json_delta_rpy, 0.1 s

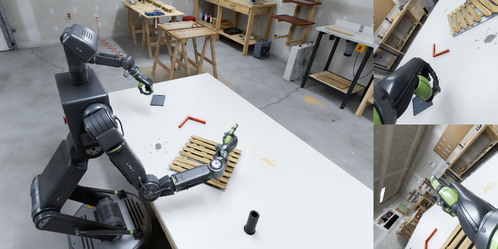R 587 -266 221, 25 96 10, 95 -26 15, 0, tips 68 94 79, 22 36 67, 6 32 58, -11 29 55, -27 36 68. L 401 292 172, 0 0 -100, -82 58 0, 0, tips 18 -40 106, 19 -52 108, 7 -44 69, -10 -41 61, -22 -40 56. Base. Camera -54 -1002 942, 41 70 -59, 88 -48 4

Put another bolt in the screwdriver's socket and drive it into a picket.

{"right": {"position": {"x": -0.4, "y": -0.1, "z": -0.8}}}
